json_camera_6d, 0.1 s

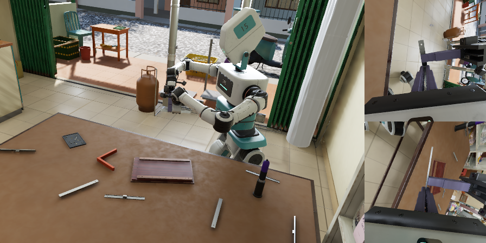R -78 -71 1741, -5 95 -30, 8 -29 -95, 3. L -40 -69 1728, -8 30 95, 4 -95 30, 7. Base. Camera 1703, 9 -88 -46
{"right": {"position": [-0.078, -0.071, 1.741], "rotation": [0.996, 0.068, 0.062, 0.080, -0.293, -0.953], "gripper": 0.003}, "left": {"position": [-0.040, -0.069, 1.728], "rotation": [-0.996, -0.067, -0.062, 0.045, -0.952, 0.302], "gripper": 0.007}, "base": [0.000, 0.000, 0.000]}

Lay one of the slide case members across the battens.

{"right": {"position": [-0.078, -0.070, 1.741], "rotation": [0.996, 0.068, 0.063, 0.080, -0.292, -0.953], "gripper": 0.021}, "left": {"position": [-0.040, -0.069, 1.728], "rotation": [-0.996, -0.068, -0.064, 0.046, -0.953, 0.300], "gripper": 0.005}, "base": [0.000, 0.000, 0.000]}
